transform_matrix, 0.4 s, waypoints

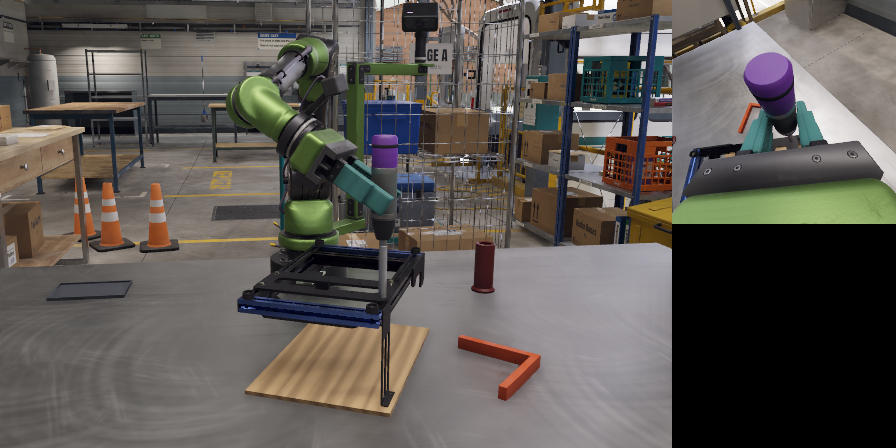R 422 -362 277, 79 26 -55, 32 -95 2, 35. Camera 859 -1052 431, -58 78 -22, 80 60 0
matrix: 0.513 0.324 0.795 0.422 0.197 -0.946 0.259 -0.362 0.836 0.024 -0.549 0.277; gripper: 0.035

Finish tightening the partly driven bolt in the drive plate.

matrix: 0.520 0.324 0.790 0.422 0.195 -0.946 0.260 -0.362 0.831 0.019 -0.556 0.280; gripper: 0.026
